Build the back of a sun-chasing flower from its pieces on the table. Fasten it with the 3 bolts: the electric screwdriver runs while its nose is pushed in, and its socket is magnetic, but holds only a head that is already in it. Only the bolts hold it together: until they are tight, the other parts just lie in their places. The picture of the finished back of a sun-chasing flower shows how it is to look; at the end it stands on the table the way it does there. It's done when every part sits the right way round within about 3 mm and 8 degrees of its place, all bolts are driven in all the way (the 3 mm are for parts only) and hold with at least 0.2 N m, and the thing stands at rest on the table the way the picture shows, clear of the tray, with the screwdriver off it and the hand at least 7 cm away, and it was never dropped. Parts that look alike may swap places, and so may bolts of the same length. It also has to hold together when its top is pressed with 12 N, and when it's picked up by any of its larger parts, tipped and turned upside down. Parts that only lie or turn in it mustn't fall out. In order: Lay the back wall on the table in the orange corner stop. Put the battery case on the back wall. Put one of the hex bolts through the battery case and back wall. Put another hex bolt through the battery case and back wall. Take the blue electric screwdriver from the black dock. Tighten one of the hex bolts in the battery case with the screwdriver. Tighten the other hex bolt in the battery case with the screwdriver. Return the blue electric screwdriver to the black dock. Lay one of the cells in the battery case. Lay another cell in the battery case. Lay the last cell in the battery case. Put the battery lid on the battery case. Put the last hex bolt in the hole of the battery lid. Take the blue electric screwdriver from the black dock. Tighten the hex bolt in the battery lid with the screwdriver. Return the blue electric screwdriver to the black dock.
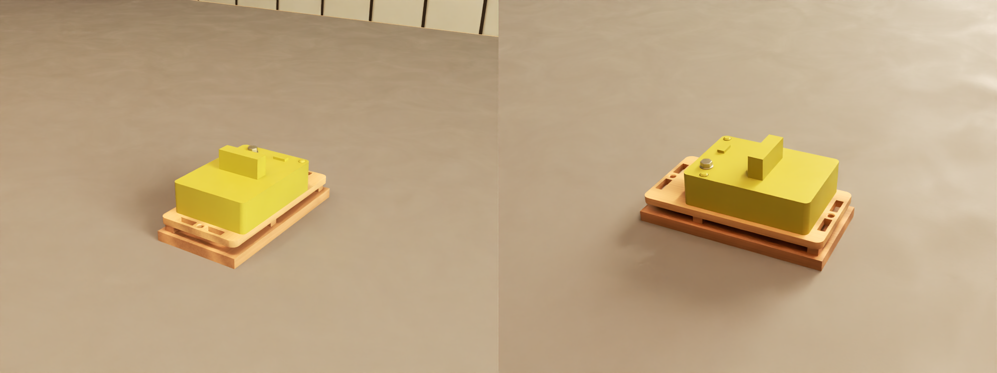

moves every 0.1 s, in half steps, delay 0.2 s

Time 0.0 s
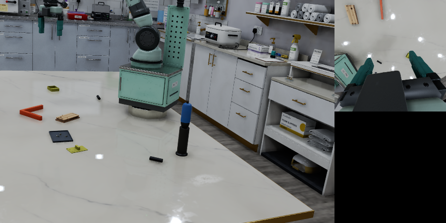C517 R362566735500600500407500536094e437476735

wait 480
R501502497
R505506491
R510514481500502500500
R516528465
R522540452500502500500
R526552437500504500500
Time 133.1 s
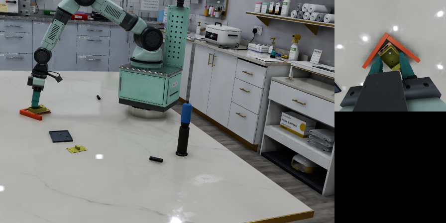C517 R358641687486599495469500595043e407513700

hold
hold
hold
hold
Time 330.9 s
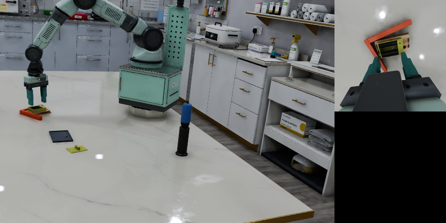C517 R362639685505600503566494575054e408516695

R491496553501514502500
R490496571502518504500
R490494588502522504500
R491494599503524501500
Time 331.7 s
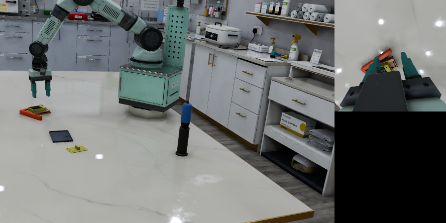C517 R359637711504600504582495557054e405512708

R515494602503526503500
R519498600503526503500
R521500599503526503500
R527500597504526500500
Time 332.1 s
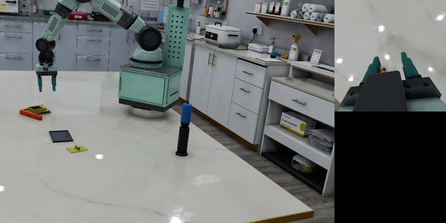C517 R361635736502600506592496539060e403509722

R537498595504528500500
R542498593503528503500
R545498594503526503500
R547500593504526500500
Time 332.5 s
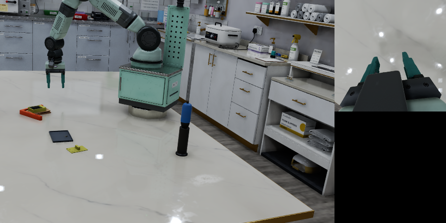C517 R367635757502600508598496519060e404507732

R549502588504526500500
R555502588504528500500e511494558
R559504582504528500500
R564504578504528500500
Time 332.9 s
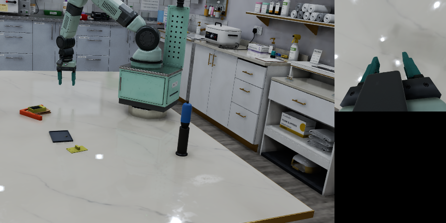C517 R376635774503599510600497502060e405506741

R570506577504530500500
R574504576504530500500
R574502569506528498500
R574502565506528498500
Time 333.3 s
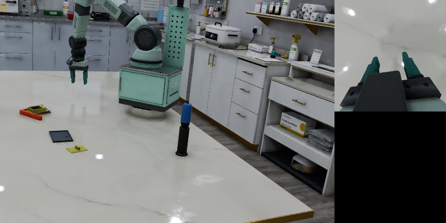C517 R391636793505599512598498478060e408505756

R581508562504530500500
R586510558504530500500
R591510554506530498500
R591510549506530498500
